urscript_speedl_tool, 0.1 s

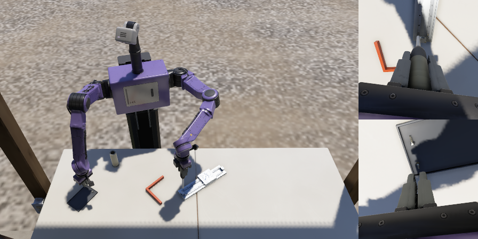R -563 1441 969, -16 98 13, -59 1 -81, 8. L -2 1289 934, 0 100 0, 49 0 -87, 29. Base. Camera 1486, -1 70 72, 100 2 0

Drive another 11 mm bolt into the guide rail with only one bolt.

speedl(in_tool([-0.002, 0.002, 0.005, 0.00, 0.00, 0.00]), a=5) # right
rq_move(231) # right
speedl(in_tool([0.000, 0.000, 0.000, 0.00, 0.00, 0.00]), a=5) # left
rq_move(254) # left
set_base([0.000, 0.000, 0.00])
